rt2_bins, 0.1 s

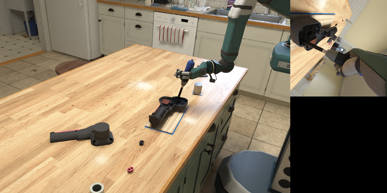R 525 360 181, 99 6 -15, -6 100 1, 0, tips 18 58 118, 24 62 124, 5 41 119. Base. Camera 85 1429 653, 44 -76 -47, -85 -52 4

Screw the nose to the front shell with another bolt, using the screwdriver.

0 130 128 128 128 133 127 255 128 128 128 128 128 128 128 128 128 128 128 128
